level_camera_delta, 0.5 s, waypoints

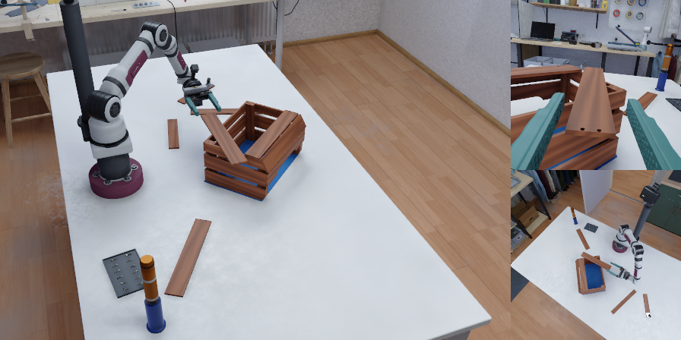R -142 960 1574, 39 0 -92, -92 -1 -39, 65. Camera 1144, 1 61 79, 100 -2 0

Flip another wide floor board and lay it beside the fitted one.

R502524501501500499500
